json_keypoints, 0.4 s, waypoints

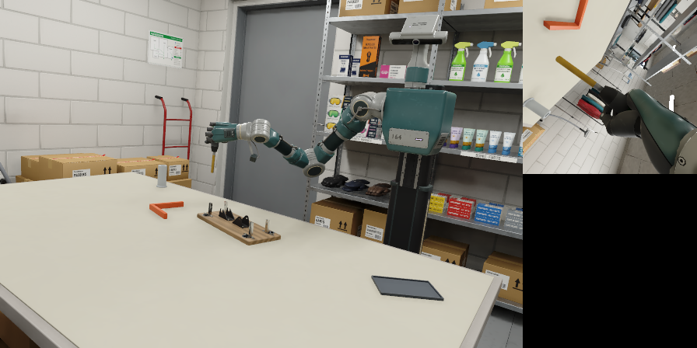R 377 -672 270, -18 -98 -9, 98 -17 -9, 0, tips 35 65 102, 20 39 66, 5 38 66, -10 35 60, -23 34 57. Base. Camera 1516 439 420, -79 -58 -18, -60 79 9
{"arm": {"points": [399.3, -554.2, 281.8, 367.5, -669.9, 271.4, 387.2, -673.3, 269.5], "thumb": [35.0, 64.8, 102.1], "index": [20.4, 39.0, 66.1], "middle": [5.3, 38.3, 65.9], "ring": [-9.8, 35.2, 60.1], "little": [-22.7, 34.0, 56.8]}, "base": [0.0, 0.0, 0.000]}

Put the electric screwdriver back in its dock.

{"arm": {"points": [398.9, -554.7, 282.5, 366.9, -670.3, 271.5, 386.9, -673.8, 269.6], "thumb": [33.9, 64.7, 101.9], "index": [21.2, 46.8, 57.2], "middle": [4.6, 46.1, 58.8], "ring": [-10.5, 43.3, 56.2], "little": [-22.7, 40.2, 49.2]}, "base": [-14.1, -90.1, 0.002]}
